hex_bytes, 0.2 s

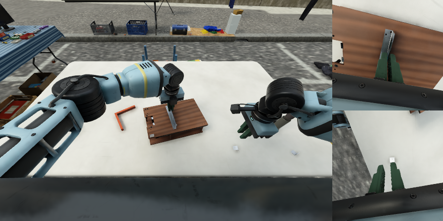R 301 422 218, 1 100 0, -1 0 100, 14. L 24 489 400, 0 100 0, 97 0 25, 5. Base. Camera 604, 0 78 62, 100 0 0

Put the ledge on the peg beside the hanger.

800800800800800800DFF7FE80377A800800800EED800800800
